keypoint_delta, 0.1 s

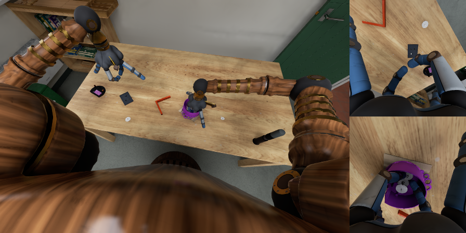R 152 768 420, 5 100 6, -94 7 -34, 20, tips 0 -20 180, 146 0 157, 1 20 180, -146 0 157. L -323 523 507, 0 100 -1, -18 -1 -98, 7, tips 0 13 163, 146 0 157, 0 -14 162, -144 0 160. Base. Camera 821, 0 90 43, 100 0 0

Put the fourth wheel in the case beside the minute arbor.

R500485499494501499503500502t500502499i500500500m499499499r500500500 L500500500501500505499500496t500499500i500500500m500500500r497500497 B500500500
